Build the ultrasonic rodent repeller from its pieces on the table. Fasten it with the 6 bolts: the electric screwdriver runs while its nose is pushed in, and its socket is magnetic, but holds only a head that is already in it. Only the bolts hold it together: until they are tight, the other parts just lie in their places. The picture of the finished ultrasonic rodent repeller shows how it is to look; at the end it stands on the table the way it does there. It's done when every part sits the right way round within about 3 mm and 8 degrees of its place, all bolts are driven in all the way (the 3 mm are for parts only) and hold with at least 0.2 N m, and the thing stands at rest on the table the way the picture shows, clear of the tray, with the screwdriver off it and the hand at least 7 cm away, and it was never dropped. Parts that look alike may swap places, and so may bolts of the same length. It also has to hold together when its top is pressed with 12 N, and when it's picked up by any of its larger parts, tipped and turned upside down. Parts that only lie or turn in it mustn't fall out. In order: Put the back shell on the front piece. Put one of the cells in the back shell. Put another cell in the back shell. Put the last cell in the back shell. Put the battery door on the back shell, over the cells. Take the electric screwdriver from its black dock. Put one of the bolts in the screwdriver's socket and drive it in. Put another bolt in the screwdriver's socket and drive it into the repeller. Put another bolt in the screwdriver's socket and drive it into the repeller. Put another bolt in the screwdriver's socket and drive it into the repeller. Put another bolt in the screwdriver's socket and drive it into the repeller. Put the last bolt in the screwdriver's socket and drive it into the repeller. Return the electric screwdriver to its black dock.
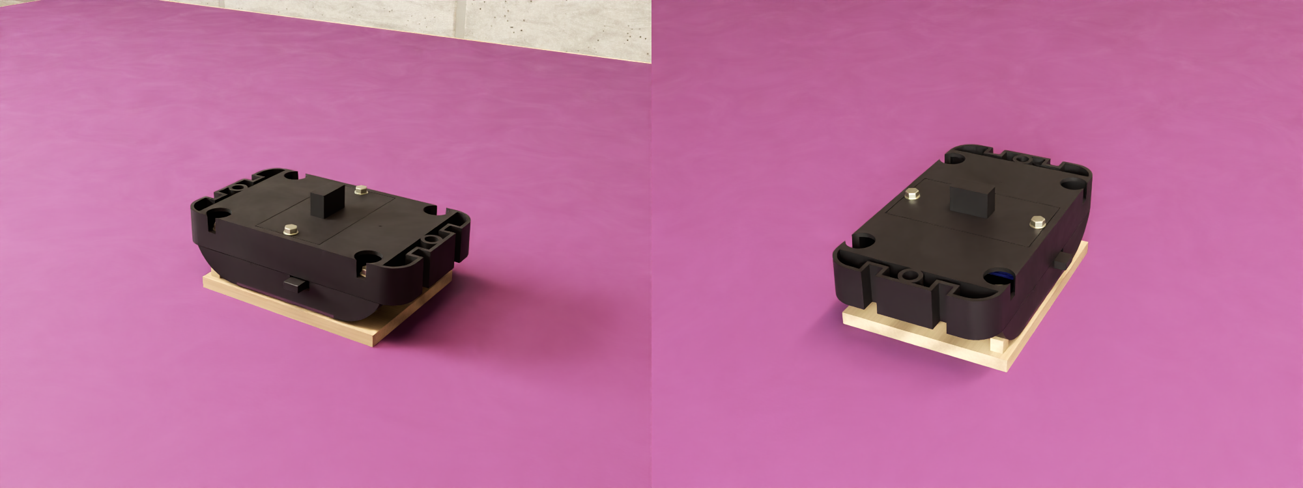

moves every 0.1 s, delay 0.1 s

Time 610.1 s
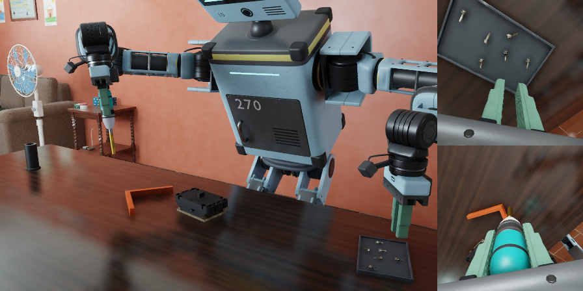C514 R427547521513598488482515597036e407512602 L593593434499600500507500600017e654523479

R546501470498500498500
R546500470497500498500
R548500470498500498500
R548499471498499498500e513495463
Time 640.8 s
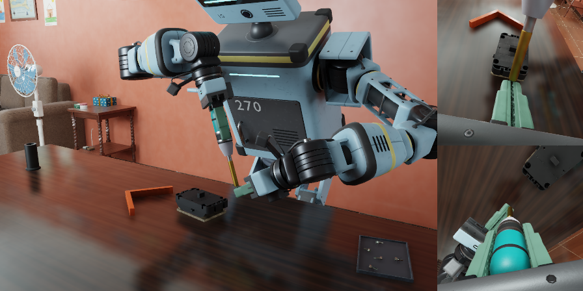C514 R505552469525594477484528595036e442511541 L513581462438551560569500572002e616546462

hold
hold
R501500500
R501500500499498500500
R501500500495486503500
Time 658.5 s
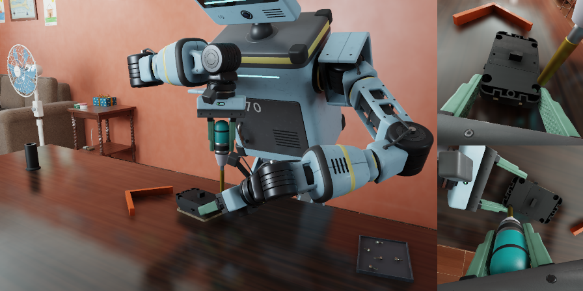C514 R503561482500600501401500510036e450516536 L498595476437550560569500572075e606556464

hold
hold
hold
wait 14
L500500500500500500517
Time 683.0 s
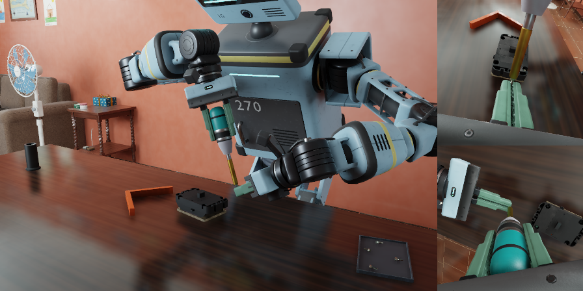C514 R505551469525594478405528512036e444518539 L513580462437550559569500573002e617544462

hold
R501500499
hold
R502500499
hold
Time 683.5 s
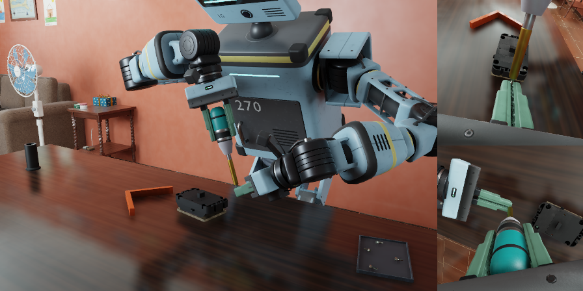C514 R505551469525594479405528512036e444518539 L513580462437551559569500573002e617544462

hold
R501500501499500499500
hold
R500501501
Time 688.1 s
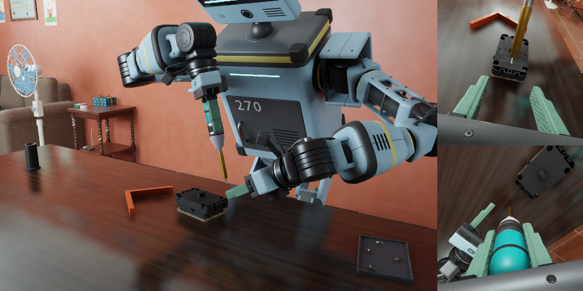C514 R498548474518597484478520595036e443516540 L513580462437550559569500573065e617544462

R462510521509502509500 L487505513
R463513521509502510500 L479508519
R466514519509502509500 L474509523
R477515513 L473509525
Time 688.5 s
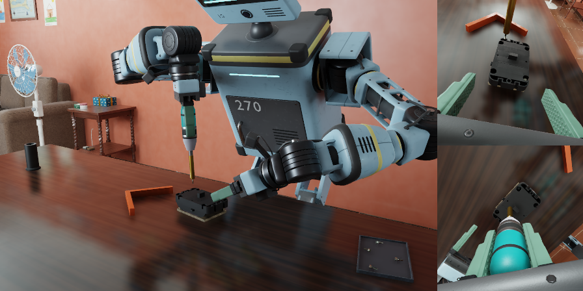C514 R482553483504600497480504598036e436514545 L506583469437550559569500572092e614546461

R488516507502501502500 L473510525
R496512503 L475513524501500501500
R499507501 L477516522
R500503500 L482516517500500500500e483507501
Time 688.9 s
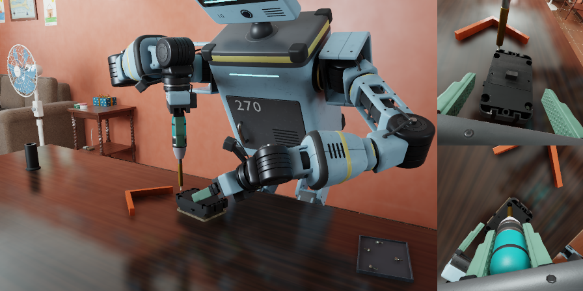C514 R477559486501600500481500598036e433517548 L495588479437549560569500572092e605551461

R500501500 L487513512
L492509507
L496506504
L498503502
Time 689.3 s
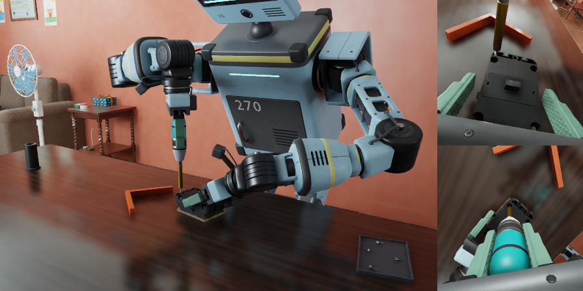C514 R477560486501600500481500598036e433517548 L490593484437550560569500572092e600553462

hold
hold
L500499499500500500460
L500499499500500500460
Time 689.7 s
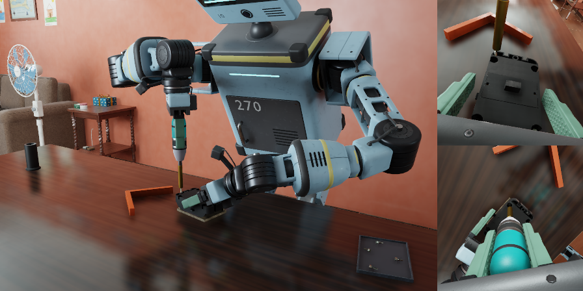C514 R477560486501600500481500598036e433517548 L489593484437550560569500572092e599554462

L500500500500500500460
L500500500500500500460
L500500500500500500490
L500500500500500500490
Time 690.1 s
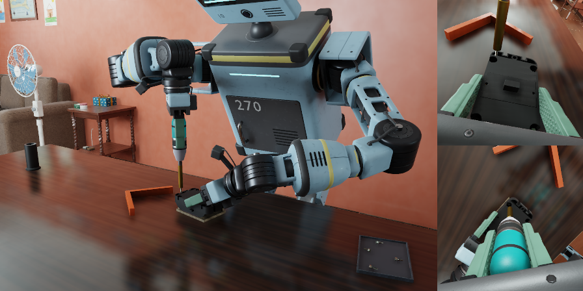C514 R477560486501600500481500598036e433517548 L489593484437550560569500572074e599554462

L500500500500500500490
hold
hold
hold
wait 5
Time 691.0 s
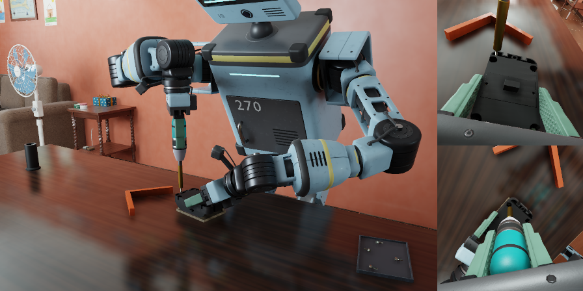C514 R477560486501600500481500598036e433517548 L489593484437550560569500572074e599554462

hold
hold
hold
hold
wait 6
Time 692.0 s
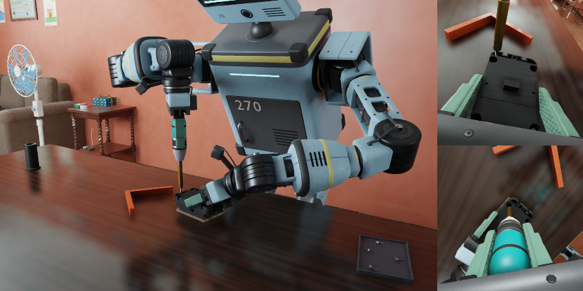C514 R477560486501600500481500598036e433517548 L489593484437550560569500572074e599554462

hold
hold
hold
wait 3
R499500499
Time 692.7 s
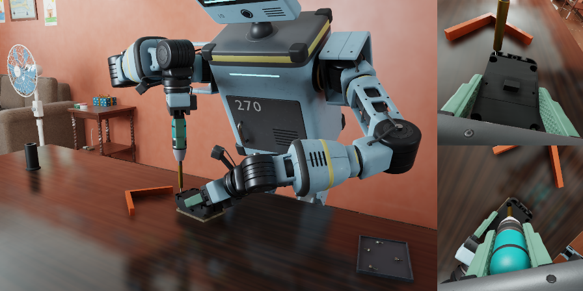C514 R477560486501600500481500598036e433517548 L489593484437550560569500572074e599554462

R498502498
R498503498
R499503499
R500503499
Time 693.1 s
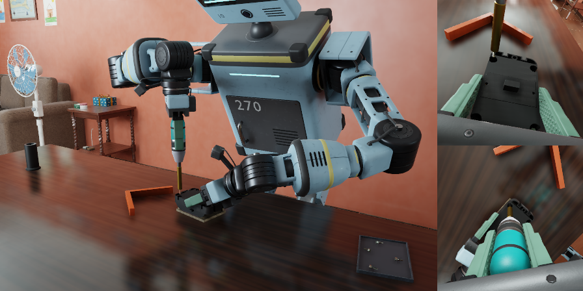C514 R477561485501600500481500598036e433518548 L489593484437550560569500572074e599554462

R500504500
R500504500
R500503500
R500503500
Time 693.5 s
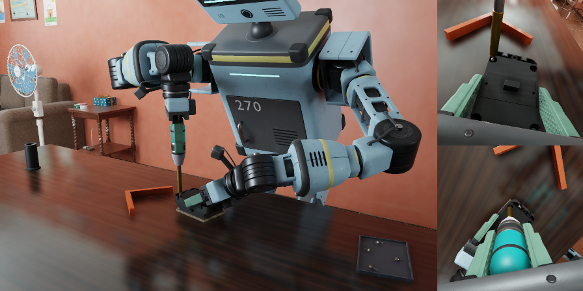C514 R477563485501600500481500598036e433519548 L489593484437550560569500572074e599554462

R500503500
R500503500
R500503500
R500502500
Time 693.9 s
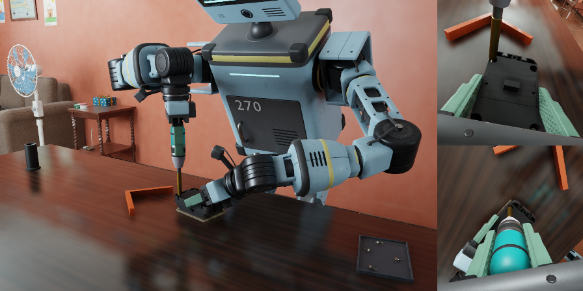C514 R477564485501600500481500598036e433520548 L489593484437550560569500572074e599554462

R500499500
hold
hold
hold
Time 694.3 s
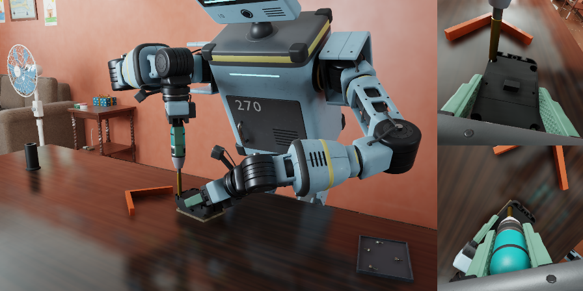C514 R477564485501600500481500598036e433520548 L489593484437550560569500572074e599554462

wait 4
R500500500
R500500501
R500501501
R500501501
R500499501
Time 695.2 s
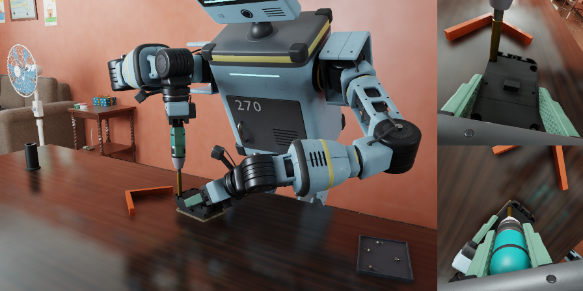C514 R477565485501600500481500598036e433520548 L489593484437550560569500572074e599554462

R501499501
hold
R500500500
R500500500
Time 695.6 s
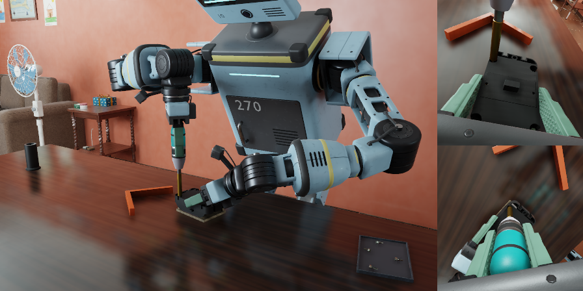C514 R477565486501600500481500598036e433520548 L489593484437550560569500572074e599554462

R500501499
hold
R500500499
hold
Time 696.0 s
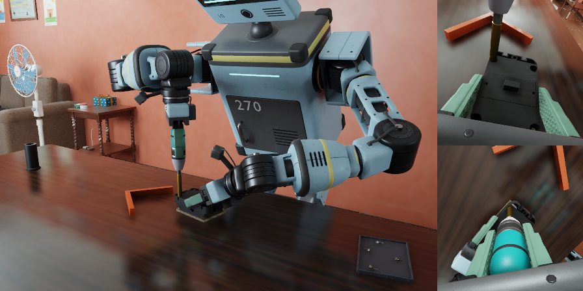C514 R477565485501600500481500598036e433520548 L489593484437550560569500572074e599554462

hold
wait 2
Re500507500
R500500500
R500503500
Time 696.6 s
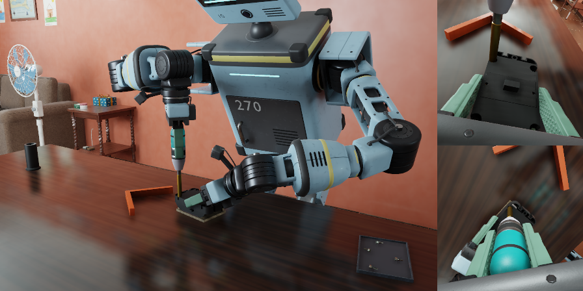C514 R477565485501600500481500598036e433522548 L489593484437550560569500572074e599554462

R500505500
R500506500
R500507500
hold
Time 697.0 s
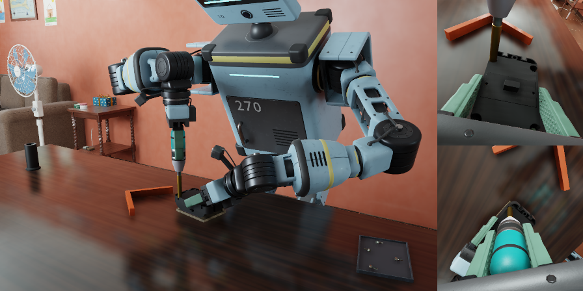C514 R477567485501600500481500598036e433523548 L489593484437550560569500572074e599554462

hold
hold
hold
R500505500
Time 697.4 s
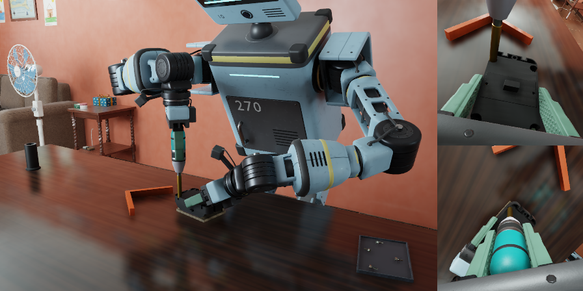C514 R477567485501600500481500598036e433523548 L489593484437550560569500572074e599554462

hold
hold
R500505500
hold
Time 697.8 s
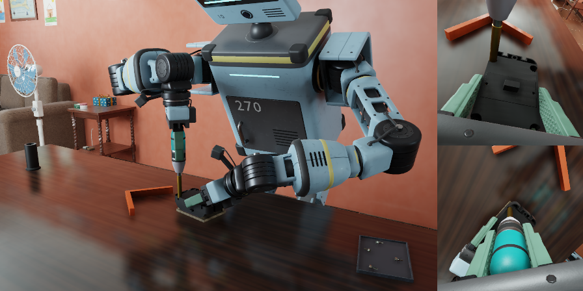C514 R477567485501600500481500598036e433523548 L489593484437550560569500572074e599554462

hold
R500505499
hold
R500505500
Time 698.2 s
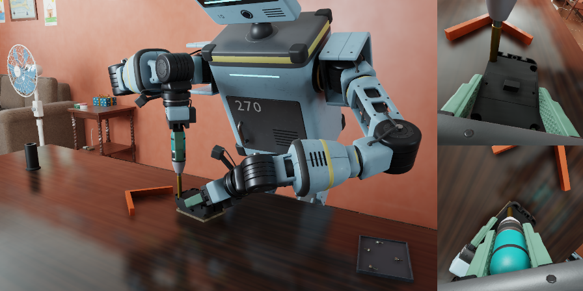C514 R477567485501600500481500598036e433523548 L489593484437550560569500572074e599554462

R500505500
hold
hold
R500505500
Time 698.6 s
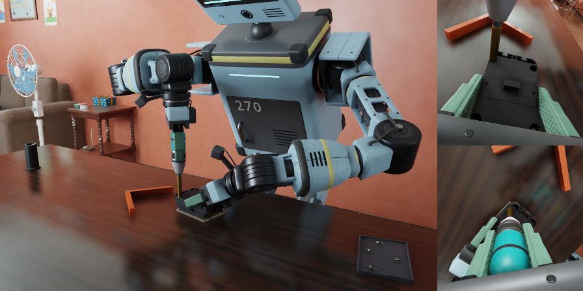C514 R477567485501600500481500598036e433523548 L489593484437550560569500572074e599554462

hold
R500506500
hold
hold
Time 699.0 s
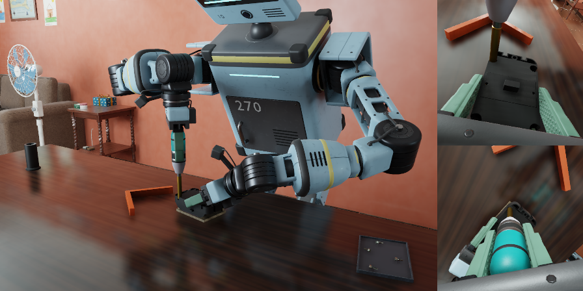C514 R477568485501600500481500598036e433523548 L489593484437550560569500572074e599554462

hold
hold
hold
hold
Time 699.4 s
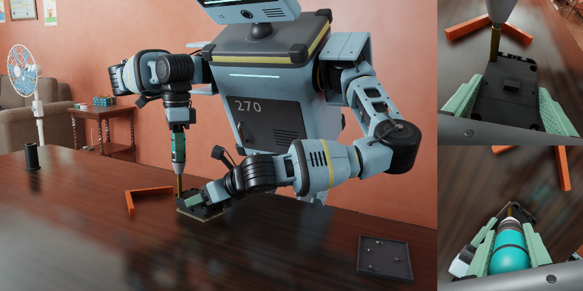C514 R477568485501600500481500598036e433524548 L489593484437550560569500572074e599554462

hold
hold
R500505500
R500506500
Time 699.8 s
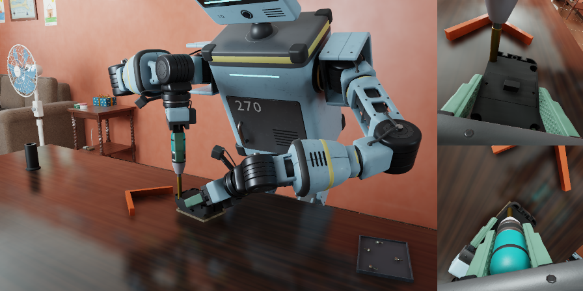C514 R477568485501600500481500598036e433524548 L489593484437550560569500572074e599554462

hold
hold
hold
hold
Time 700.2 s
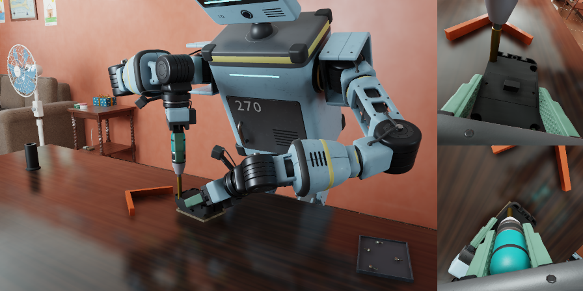C514 R477568485501600500481500598036e433524548 L489593484437550560569500572074e599554462

hold
hold
hold
hold
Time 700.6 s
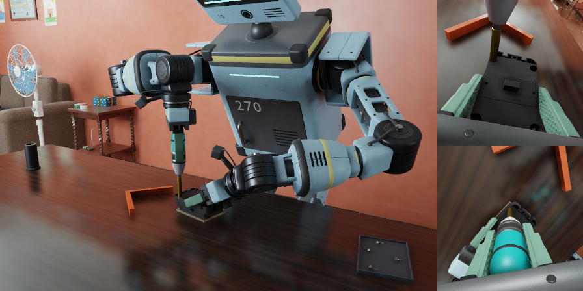C514 R477568485501600500481500598036e433524548 L489593484437550560569500572074e599554462

R500506499
hold
R500505500
hold
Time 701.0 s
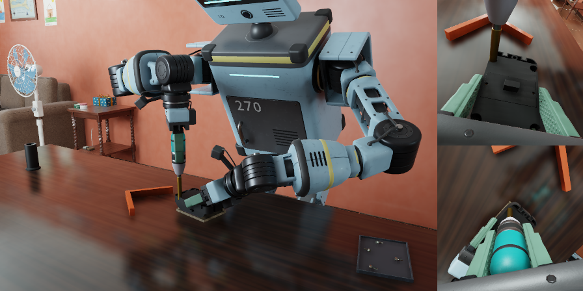C514 R477568485501600500481500598035e433524548 L489593484437550560569500572074e599554462

hold
hold
hold
Re503520500
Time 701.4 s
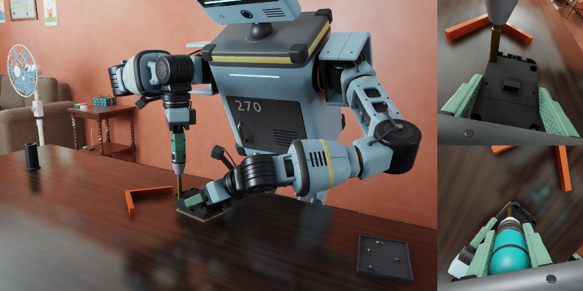C514 R477568485501600500481500598035e433524548 L489593484437550560569500572074e599554462

R500505500500498499500 L500501500
R500504500500496499500 L500502500
R500502500500495499500 L500503500
R500500499500497500500e499495500
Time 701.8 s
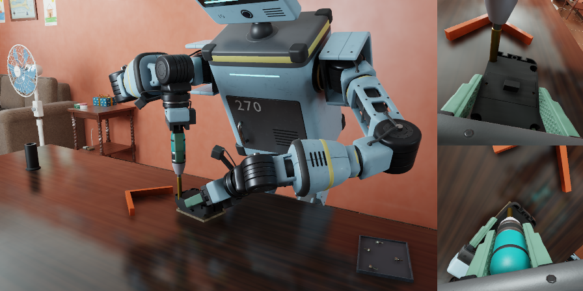C514 R477568485501600500478500597035e434528548 L489593484437550560569500572074e599554462

R500498499e498491501
R500496500e498490501
R500492500
R500485500
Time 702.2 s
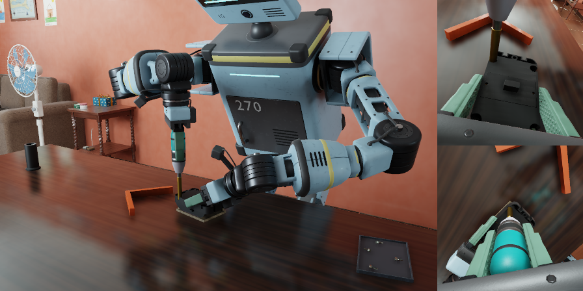C514 R477567485501600501475500597035e434525548 L489593484437550560569500572074e599554462

R500482499e500486499
R500484500 L500501500
R500487500e500487500 L500500500
hold
